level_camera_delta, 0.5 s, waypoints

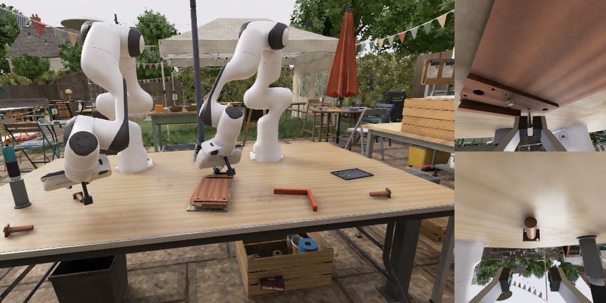R -545 308 798, -52 64 56, -74 0 -68, 44. L -57 330 969, -29 90 32, -83 -7 -55, 6. Camera 380, -1 25 97, 100 3 0

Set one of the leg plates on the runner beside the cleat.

R500500500 L500505500500500500494
